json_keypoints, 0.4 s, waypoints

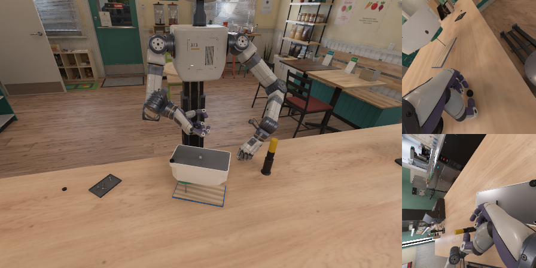R 556 -78 309, 1 100 -4, 82 -3 -58, 19, tips 17 23 106, 17 71 108, 6 44 74, -10 40 66, -22 39 59. L 464 159 -2, 0 0 -100, -26 96 0, 18, tips 17 -24 107, 17 -70 108, 7 -44 74, -10 -40 66, -21 -39 60. Base. Camera 1192 -284 687, -81 22 -55, 25 97 2
{"right": {"points": [555.0, -198.0, 314.1, 539.7, -77.6, 320.4, 571.7, -78.7, 297.9], "thumb": [17.0, 23.1, 106.4], "index": [16.8, 70.9, 107.6], "middle": [6.3, 43.6, 73.7], "ring": [-10.3, 40.3, 65.7], "little": [-21.5, 39.0, 59.4]}, "left": {"points": [464.0, 158.9, 117.6, 458.9, 177.0, -2.4, 468.8, 140.8, -2.4], "thumb": [17.4, -24.0, 106.6], "index": [16.9, -69.6, 107.6], "middle": [6.5, -43.6, 73.8], "ring": [-9.9, -40.0, 65.9], "little": [-21.5, -39.0, 59.7]}, "base": [0.0, 0.0, 0.000]}

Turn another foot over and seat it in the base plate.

{"right": {"points": [555.0, -198.0, 314.4, 539.8, -77.5, 320.4, 571.6, -78.7, 297.9], "thumb": [16.9, 23.0, 106.1], "index": [16.4, 69.9, 107.5], "middle": [6.3, 43.6, 73.3], "ring": [-10.3, 40.2, 65.9], "little": [-21.5, 39.2, 59.4]}, "left": {"points": [463.6, 159.8, 111.7, 458.5, 178.5, -8.3, 468.7, 141.3, -8.3], "thumb": [17.4, -23.8, 106.6], "index": [16.6, -69.5, 107.6], "middle": [6.5, -43.7, 73.6], "ring": [-9.9, -40.0, 66.0], "little": [-21.5, -38.9, 59.8]}}
